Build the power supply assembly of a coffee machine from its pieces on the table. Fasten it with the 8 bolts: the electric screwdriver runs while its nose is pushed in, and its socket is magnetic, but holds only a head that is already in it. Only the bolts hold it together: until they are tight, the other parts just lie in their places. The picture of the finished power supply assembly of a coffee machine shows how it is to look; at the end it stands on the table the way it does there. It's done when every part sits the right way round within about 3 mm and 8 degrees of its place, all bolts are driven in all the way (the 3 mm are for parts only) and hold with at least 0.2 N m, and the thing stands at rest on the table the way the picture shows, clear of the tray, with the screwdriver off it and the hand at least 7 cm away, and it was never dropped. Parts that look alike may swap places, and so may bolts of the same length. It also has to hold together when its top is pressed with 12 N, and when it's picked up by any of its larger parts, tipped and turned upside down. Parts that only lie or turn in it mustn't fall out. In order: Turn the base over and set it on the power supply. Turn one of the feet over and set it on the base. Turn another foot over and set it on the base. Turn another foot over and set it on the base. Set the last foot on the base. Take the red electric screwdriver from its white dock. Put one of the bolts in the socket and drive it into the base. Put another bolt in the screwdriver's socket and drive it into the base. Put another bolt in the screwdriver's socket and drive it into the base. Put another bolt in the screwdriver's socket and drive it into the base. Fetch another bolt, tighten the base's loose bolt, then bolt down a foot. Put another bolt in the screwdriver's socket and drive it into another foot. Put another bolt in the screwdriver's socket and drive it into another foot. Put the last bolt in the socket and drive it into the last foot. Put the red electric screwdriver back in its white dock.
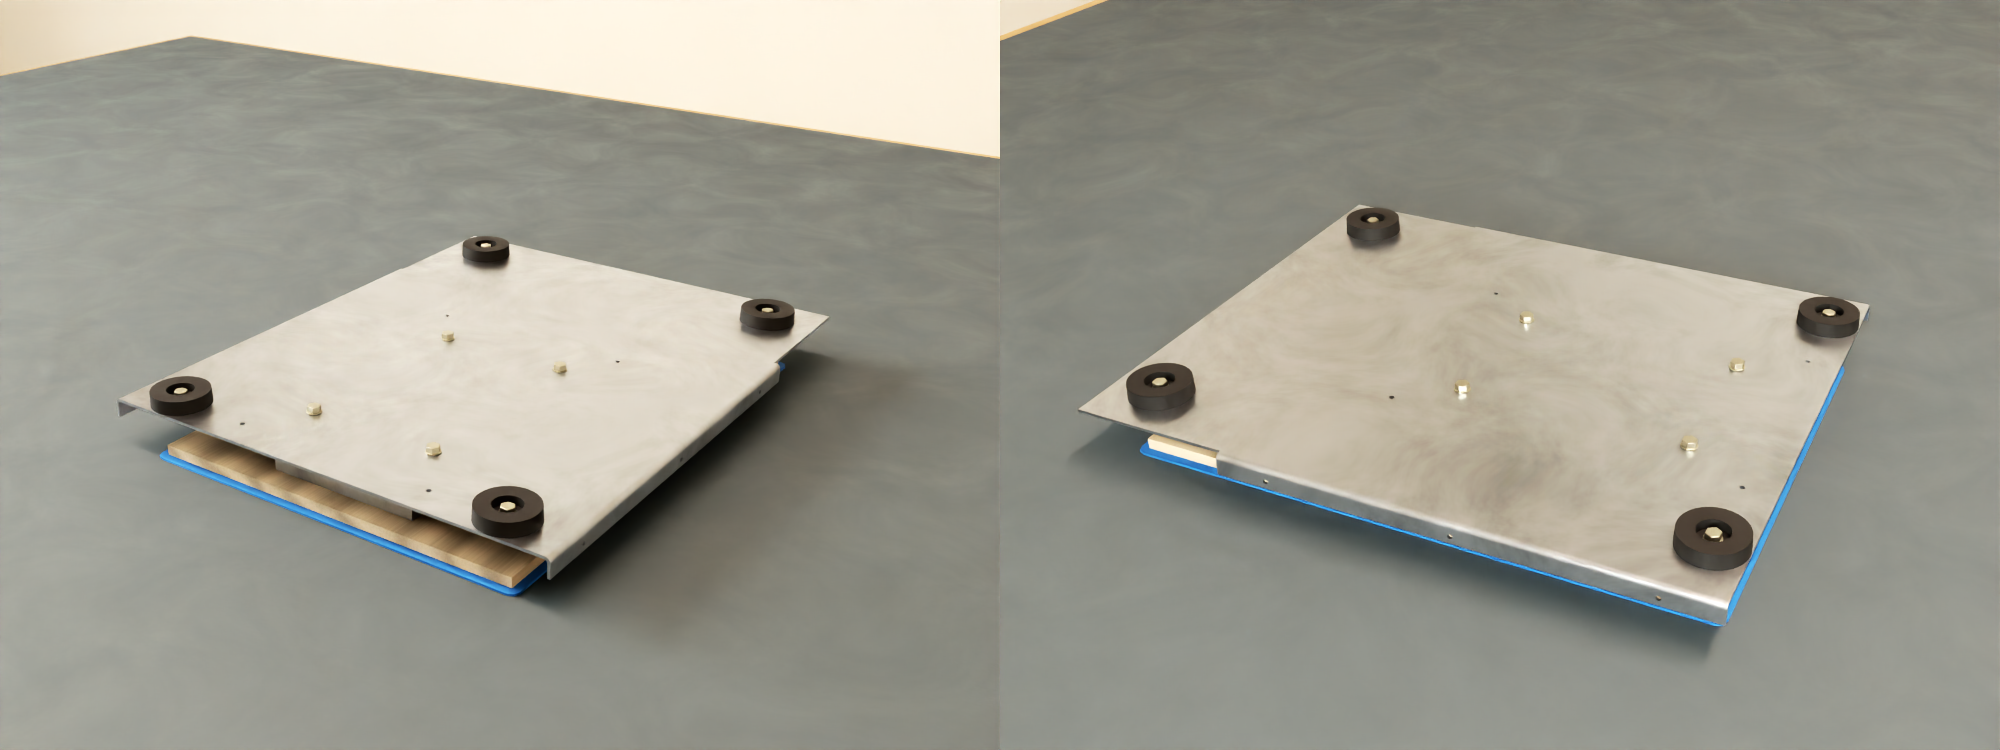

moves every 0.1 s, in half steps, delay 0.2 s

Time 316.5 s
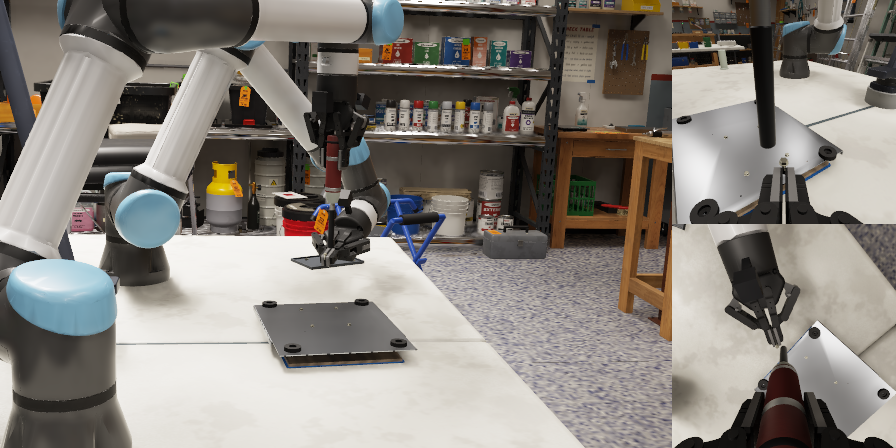C511 R499546645500600500581500442032 L498593649466526410406500535002

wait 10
R498500501
R495504504
R490506506
R490506506
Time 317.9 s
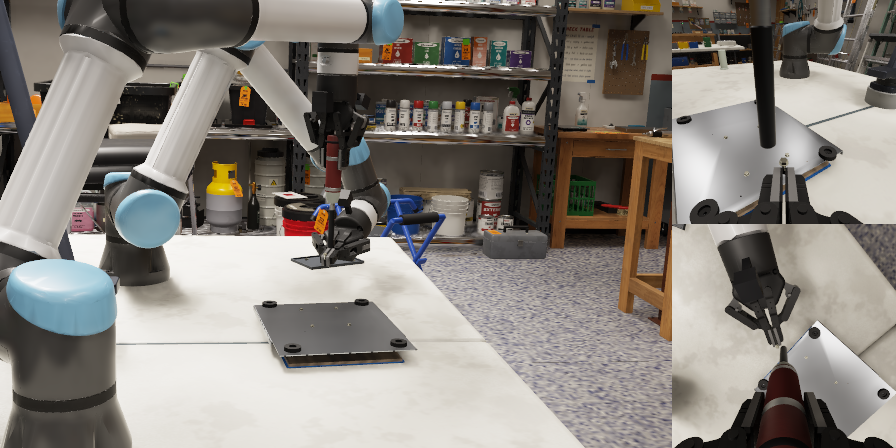C511 R499546645500600500581500441032 L498593649466526410406500535002

R492506507
R495506504 L500498500
R497506503
R500504500
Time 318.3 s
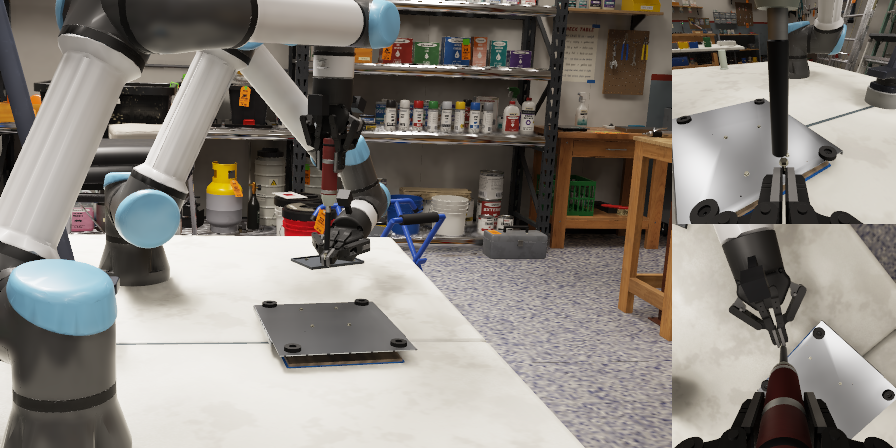C511 R497548646500600500581500441032 L498593649466526410406500535002

R500504500
R500502500
R497502500
hold
